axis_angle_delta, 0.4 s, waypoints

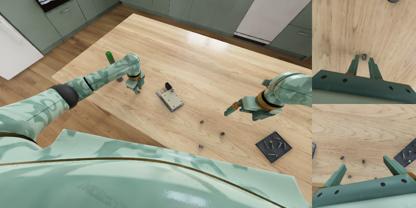R 373 -320 141, 0 0 -100, 0 -100 0, 110. L 487 194 33, 0 0 -100, 95 -31 0, 29. Base. Camera 125 12 602, 45 9 -89, 19 -98 0

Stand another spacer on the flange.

right position: 0.0 0.0 0.0
left position: 0.0 0.1 -1.3; rotation: -0.26 -0.95 0.16 0.3
base: 0.0 0.0 0.0
